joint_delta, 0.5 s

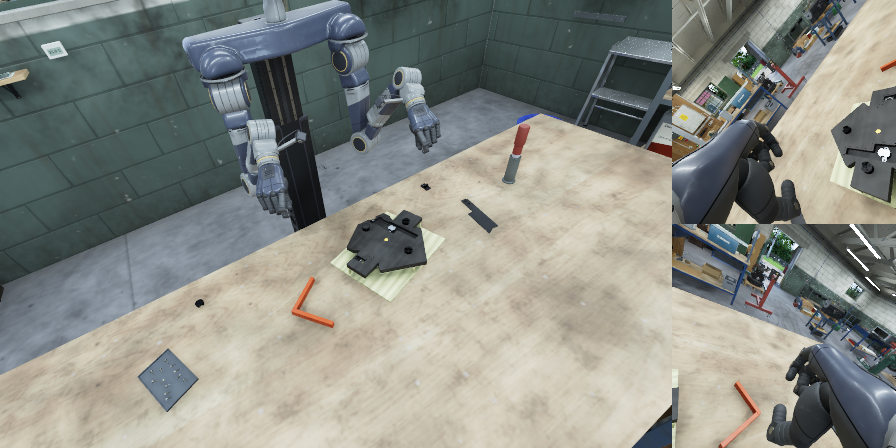R joints 19 8 -24 134 -16 -90 26, 442 -229 278, 32 0 -95, 86 -42 29, 20, tips 17 22 106, 17 71 108, 6 43 74, -10 40 66, -22 39 59. L joints 19 13 3 129 31 -94 -33, 442 231 277, 32 0 -95, -86 42 -29, 19, tips 16 -23 107, 17 -71 108, 6 -44 74, -10 -40 66, -22 -39 60. Torso joints 631. Base. Camera 1089 -389 829, -67 30 -68, 51 85 -12

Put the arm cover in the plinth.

R496505497496495495503500t500500500i500500500m500500500r500500500l500500500 L501501501496501501498499t500500500i500500500m500500500r500500500l500500500 B488474501
